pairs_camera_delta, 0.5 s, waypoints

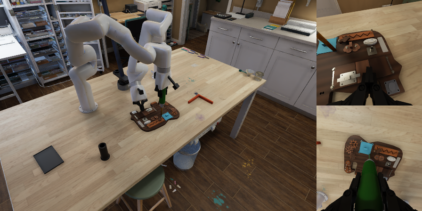R 25 -79 1089, -2 77 63, -64 48 -60, 37. L -109 15 1213, 28 95 -15, -92 22 -31, 0. Camera 826, 2 -78 -63

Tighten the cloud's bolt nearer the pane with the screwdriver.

R: position x=-1 y=-10 z=-8 rotation rx=+0.0 ry=+0.2 rz=-0.1 grip=-36 | L: position x=+0 y=+6 z=+7 rotation rx=+0.7 ry=+0.0 rz=+0.3 grip=+1
